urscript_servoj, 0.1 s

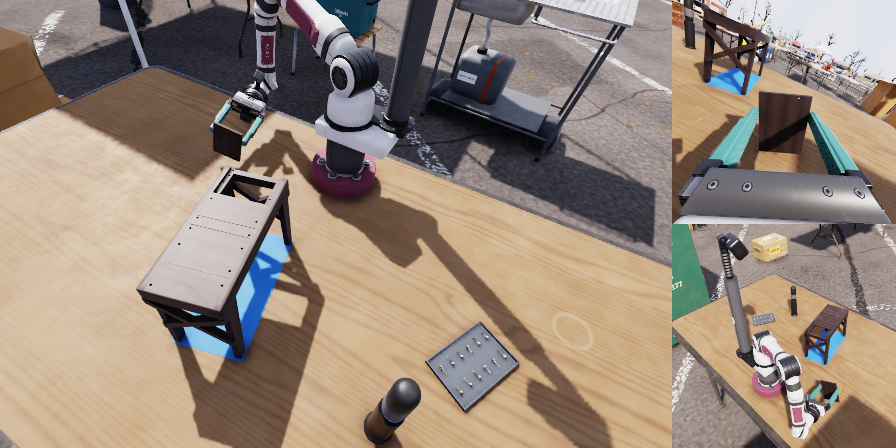R joints 109 64 108 22 107 -42, 120 -274 97, 96 24 -11, 26 -93 26, 73. Camera 645 293 619, -59 -28 -76, -49 87 7
servoj([1.9040, 1.1106, 1.8853, 0.3901, 1.8704, -0.7384])
rq_move(21)

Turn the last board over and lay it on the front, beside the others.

servoj([1.8041, 1.0165, 1.8762, 0.3498, 1.8283, -0.8467])
rq_move(43)
